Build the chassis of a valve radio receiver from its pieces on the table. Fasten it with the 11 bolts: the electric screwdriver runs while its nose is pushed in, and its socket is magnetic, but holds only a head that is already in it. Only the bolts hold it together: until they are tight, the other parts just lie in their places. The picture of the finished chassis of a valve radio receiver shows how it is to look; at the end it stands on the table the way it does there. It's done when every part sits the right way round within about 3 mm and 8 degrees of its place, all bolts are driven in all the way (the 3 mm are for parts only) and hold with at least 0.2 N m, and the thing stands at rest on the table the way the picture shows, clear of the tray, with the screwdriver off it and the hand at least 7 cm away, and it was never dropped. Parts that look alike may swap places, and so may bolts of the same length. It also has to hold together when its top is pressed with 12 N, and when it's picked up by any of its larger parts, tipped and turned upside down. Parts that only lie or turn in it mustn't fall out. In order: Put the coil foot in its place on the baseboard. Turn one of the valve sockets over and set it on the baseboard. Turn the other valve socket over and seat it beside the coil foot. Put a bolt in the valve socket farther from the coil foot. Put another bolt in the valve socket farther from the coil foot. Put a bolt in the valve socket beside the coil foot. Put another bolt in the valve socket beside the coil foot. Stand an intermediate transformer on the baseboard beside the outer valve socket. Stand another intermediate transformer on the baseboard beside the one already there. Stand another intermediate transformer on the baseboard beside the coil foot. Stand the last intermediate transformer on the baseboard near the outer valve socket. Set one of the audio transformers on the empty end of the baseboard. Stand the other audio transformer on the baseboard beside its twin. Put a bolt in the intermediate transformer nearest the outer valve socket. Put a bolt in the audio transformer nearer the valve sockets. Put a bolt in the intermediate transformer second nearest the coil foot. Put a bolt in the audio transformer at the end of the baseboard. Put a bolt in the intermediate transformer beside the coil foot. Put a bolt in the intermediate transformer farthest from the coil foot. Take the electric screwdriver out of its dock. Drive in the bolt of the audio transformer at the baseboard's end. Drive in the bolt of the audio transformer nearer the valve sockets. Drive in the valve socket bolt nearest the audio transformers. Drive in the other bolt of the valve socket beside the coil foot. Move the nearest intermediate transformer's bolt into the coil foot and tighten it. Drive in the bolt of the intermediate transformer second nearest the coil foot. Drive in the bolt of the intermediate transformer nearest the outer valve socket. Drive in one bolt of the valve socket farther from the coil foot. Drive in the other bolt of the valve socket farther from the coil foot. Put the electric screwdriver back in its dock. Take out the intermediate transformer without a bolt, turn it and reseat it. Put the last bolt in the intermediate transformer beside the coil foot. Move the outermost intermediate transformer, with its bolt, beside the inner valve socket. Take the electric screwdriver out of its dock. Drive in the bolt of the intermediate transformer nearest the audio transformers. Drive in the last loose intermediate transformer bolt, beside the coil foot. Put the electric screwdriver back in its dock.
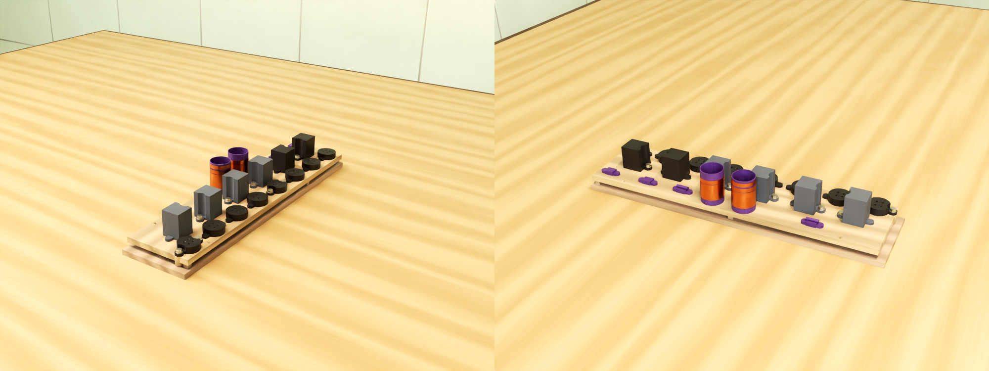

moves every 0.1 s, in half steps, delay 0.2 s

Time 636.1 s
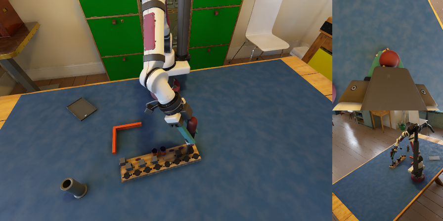C550 R522616319547587484466501406030

hold
R499504498
hold
R502506499
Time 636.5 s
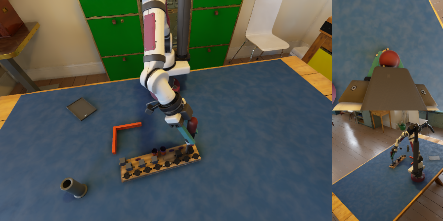C550 R522616319547587484466501406030

hold
hold
hold
hold
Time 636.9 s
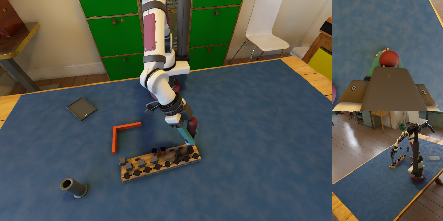C550 R522616319546587484466501406030

R500506500
hold
hold
R502506499
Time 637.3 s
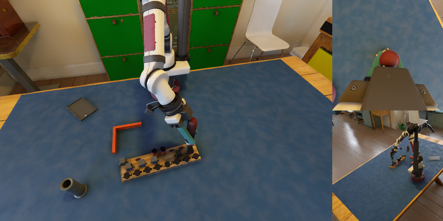C550 R522616319547587484466501406030

hold
R500506500
hold
hold
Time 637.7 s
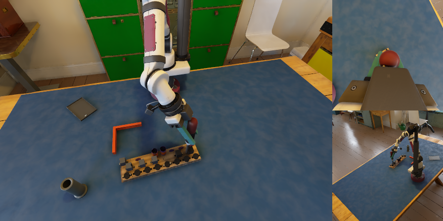C550 R522616319546587484466501406030

hold
R500506500
hold
hold
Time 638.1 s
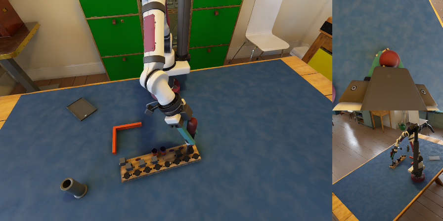C550 R522617319547587484466501406030

R502506499
hold
R500506500
R500506500
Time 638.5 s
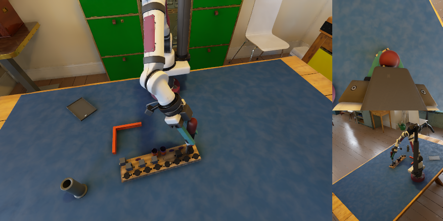C550 R522617319547587484466501406030

R502506499
R502506499
hold
R500506500
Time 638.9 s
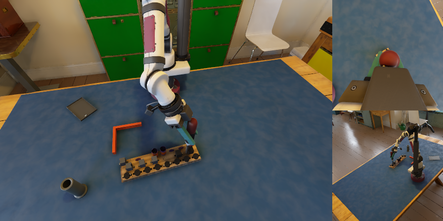C550 R522617319547587484466501406030

hold
hold
R502506499
hold
